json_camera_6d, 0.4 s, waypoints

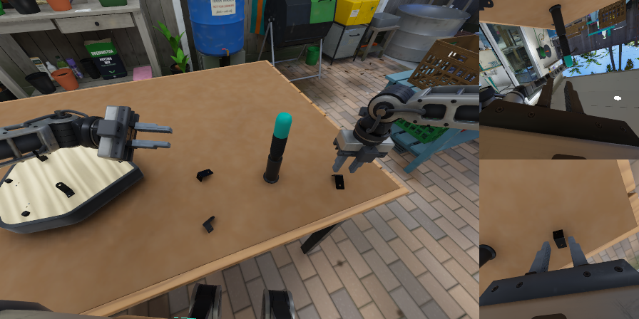R 298 23 527, 0 64 77, 100 4 -4, 35. L -163 -49 404, 100 6 2, 6 -98 17, 23. Base. Head 4 50. Camera 475, 0 -64 -77
{"right": {"position": [0.298, 0.023, 0.527], "rotation": [0.058, -0.769, 0.636, 0.998, 0.045, -0.036], "gripper": 0.035}, "left": {"position": [-0.163, -0.049, 0.404], "rotation": [-0.032, 0.170, 0.985, 0.058, -0.983, 0.172], "gripper": 0.023}, "base": [0.000, 0.000, 0.000], "head": [0.069, 0.873]}

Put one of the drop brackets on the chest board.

{"right": {"position": [0.296, 0.047, 0.556], "rotation": [0.019, -0.782, 0.623, 1.000, 0.016, -0.011], "gripper": 0.035}, "left": {"position": [-0.163, -0.049, 0.404], "rotation": [-0.032, 0.170, 0.985, 0.058, -0.983, 0.171], "gripper": 0.023}, "base": [0.000, 0.000, 0.000], "head": [0.067, 0.873]}
